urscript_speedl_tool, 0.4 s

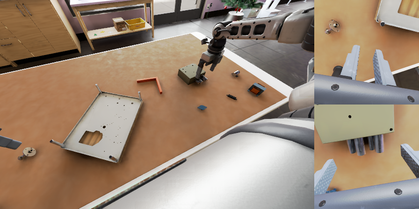R 271 393 510, 0 100 -1, 83 0 56, 110. L -410 306 90, 0 100 0, 97 0 -22, 24. Base. Head -25 54. Camera 1237, 0 81 59, 100 0 0

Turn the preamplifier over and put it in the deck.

speedl(in_tool([0.004, 0.015, 0.016, -0.01, 0.00, 0.13]), a=5) # right
rq_move(0) # right
speedl(in_tool([0.000, 0.000, 0.000, 0.00, 0.00, 0.00]), a=5) # left
rq_move(198) # left
set_base([0.000, 0.000, 0.000])
set_head([0.00, 0.00])
